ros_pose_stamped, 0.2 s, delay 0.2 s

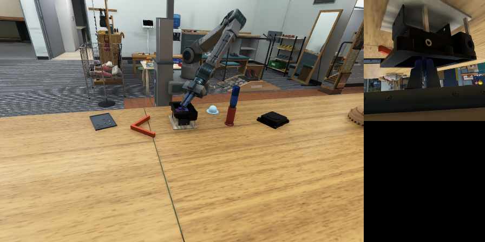R -148 -523 94, -66 -44 -61, 56 -83 0, 7. Base. Camera -414 -1338 458, 27 84 -47, 96 -27 6
pose: {position: {x: -0.1480, y: -0.5227, z: 0.0941}, orientation: {x: 0.859, y: 0.261, z: -0.421, w: 0.128}}
gripper: {position: 0.0073}
base: {forward: 0.0000, left: 0.0000, turn_left: 0.000}

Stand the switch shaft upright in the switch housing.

pose: {position: {x: -0.1478, y: -0.5219, z: 0.0911}, orientation: {x: 0.861, y: 0.262, z: -0.418, w: 0.125}}
gripper: {position: 0.0223}
